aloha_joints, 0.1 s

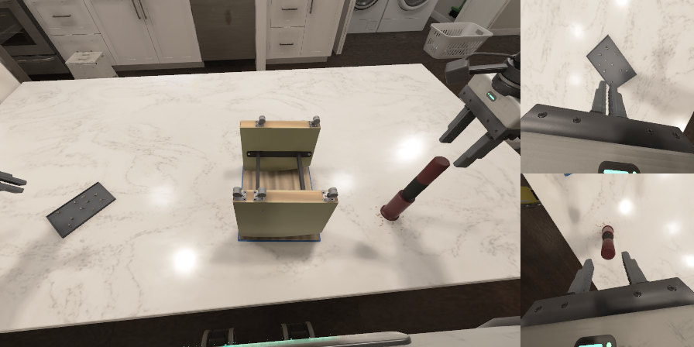R joints 91 82 -86 113 -88 95 -51, 367 -381 1019, 0 0 -100, 99 -14 0, 50. L joints 26 86 -38 87 99 -65 81, 413 502 920, 25 -19 -95, -96 6 -26, 6. Torso joints 447. Base. Head -4 53. Camera 114 -5 1311, 60 -4 -80, -7 -100 0
[0.459, 1.495, -0.659, 1.516, 1.724, -1.126, 1.408, 0.06, 1.595, 1.429, -1.503, 1.975, -1.529, 1.655, -0.883, 0.46, 0.447, 0.000, 0.000, 0.000, -0.069, 0.923]

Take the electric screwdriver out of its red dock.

[0.669, 1.416, -0.892, 1.455, 1.666, -1.163, 1.304, 0.07, 1.598, 1.429, -1.501, 1.975, -1.526, 1.661, -0.883, 0.46, 0.444, 0.000, 0.000, 0.000, -0.069, 0.922]
